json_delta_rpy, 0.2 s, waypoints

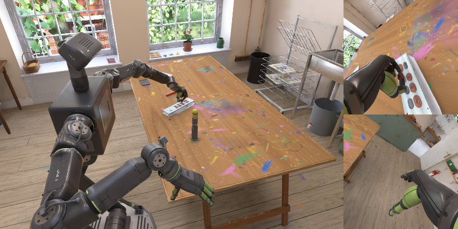R 444 -376 321, 0 0 -100, 100 0 0, 96, tips 15 -12 123, 21 106 124, 4 106 125, -13 107 122, -28 104 102. L 460 712 53, -1 2 -100, -69 -73 -1, 10, tips 17 -28 107, 18 -64 108, 7 -44 69, -10 -41 61, -21 -40 55. Base. Camera 397 -891 980, -1 84 -55, 100 -1 -3

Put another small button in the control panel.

{"right": {"position": {"x": -0.4, "y": -0.1, "z": 0.1}, "rotation": {"roll": 0.1, "pitch": 0.0, "yaw": 0.0}}, "left": {"position": {"x": -4.5, "y": 3.8, "z": -6.8}, "rotation": {"roll": 0.2, "pitch": 0.2, "yaw": 0.4}, "grip": 0.00, "thumb": {"thumb_x": 0.0, "thumb_y": -4.5, "thumb_z": -3.0}, "index": {"index_x": 1.0, "index_y": 6.5, "index_z": -2.5}, "middle": {"middle_x": 0.0, "middle_y": 0.0, "middle_z": -0.1}, "ring": {"ring_x": -0.1, "ring_y": -0.2, "ring_z": -0.3}, "little": {"little_x": -0.4, "little_y": 0.0, "little_z": -0.3}}, "base": {"forward": 0.1, "left": -0.1, "turn_left": 0.0}}
